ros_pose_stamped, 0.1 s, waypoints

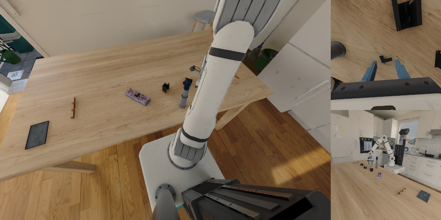R 378 -264 801, 0 0 -100, 58 -81 0, 48. Base. Camera -13 126 1397, 48 -18 -86, -35 -94 0
pose: {position: {x: 0.3784, y: -0.2637, z: 0.8006}, orientation: {x: 0.952, y: 0.306, z: 0.001, w: 0.002}}
gripper: {position: 0.0480}
base: {forward: 0.0000, left: 0.0000, turn_left: 0.000}

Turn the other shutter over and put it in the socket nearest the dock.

pose: {position: {x: 0.3792, y: -0.2640, z: 0.7969}, orientation: {x: 0.938, y: 0.345, z: 0.001, w: 0.002}}
